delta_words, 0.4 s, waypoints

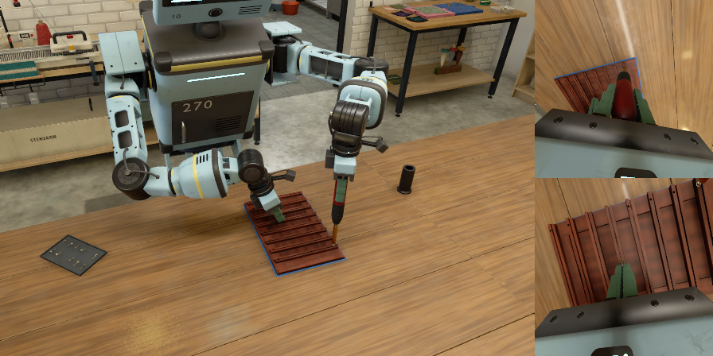R 44 812 977, 39 91 11, 29 0 -96, 2. L 188 647 875, 0 100 0, -15 0 -99, 30. Base. Camera 1604, 1 57 82, 100 -1 0

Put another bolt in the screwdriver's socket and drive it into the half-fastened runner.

R left 5 up 15 tipaway 0 close 1 L left 4 up 12 away 2 tipleft 1 close 30 B500500500
